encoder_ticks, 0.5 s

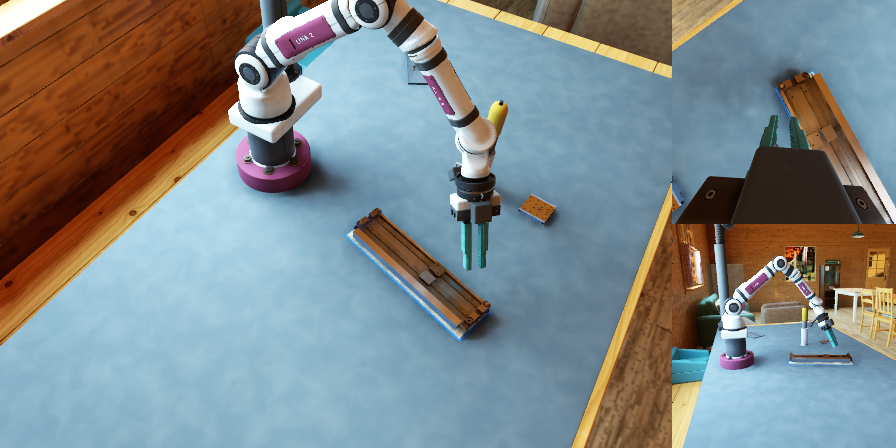R joints -5 45 97 -59 34 86, 511 -43 71, 34 -34 -88, -73 -68 -2, 16. Camera 606 -670 946, -33 51 -80, 84 55 0
1987,2555,3146,1382,2432,3030,16

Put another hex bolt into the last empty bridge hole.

1834,2436,3347,1393,2453,3210,13
